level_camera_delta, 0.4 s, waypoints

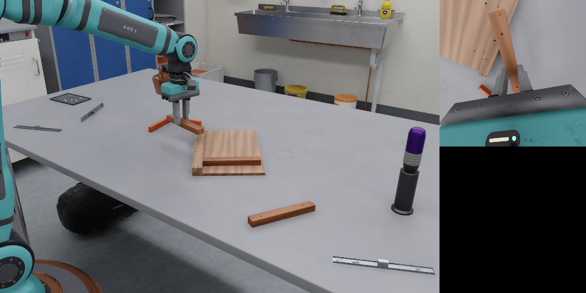R -123 449 1219, -1 100 1, -76 -1 -66, 21. Base. Camera 526, 0 41 91, 100 1 0

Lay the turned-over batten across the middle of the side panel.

R600500450500431499479
